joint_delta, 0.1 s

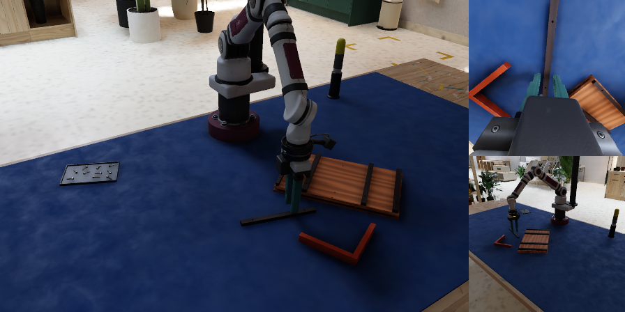R joints 14 49 88 -13 50 77, 446 -109 38, 0 1 -100, -96 26 0, 24. Camera 1036 -634 653, -72 45 -53, 52 85 1

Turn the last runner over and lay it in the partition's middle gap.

R526500498493503477500
